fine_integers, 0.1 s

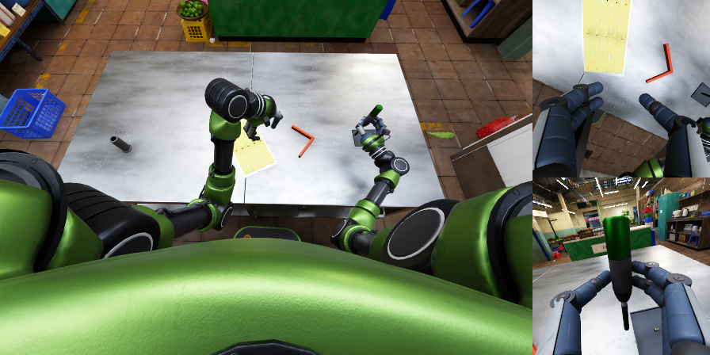R 631 -408 921, 100 -4 -2, -4 -100 -8, 23, tips 0 -20 144, 12 20 146, -12 20 146. L 464 30 1048, 18 -6 -98, 50 -85 15, 50, tips 0 34 145, 12 -33 147, -12 -33 147. Base. Camera 89 2 1577, 36 2 -93, 6 -100 0
63122,-40799,92127,-22257,1316,-21778,2324,0,-2019,14395,1151,2026,14564,-1152,2004,14569,46352,3002,104814,29150,8010,2387,4978,0,3398,14525,1151,-3306,14655,-1152,-3273,14675,0,0,0

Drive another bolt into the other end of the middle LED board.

65110,-46346,91320,-22997,2717,-22892,842,0,-221,13691,1152,523,13974,-1152,470,14033,46340,3034,104814,29145,8010,2383,4993,0,3390,14528,1151,-3248,14643,-1151,-3311,14667,1,-1,-1
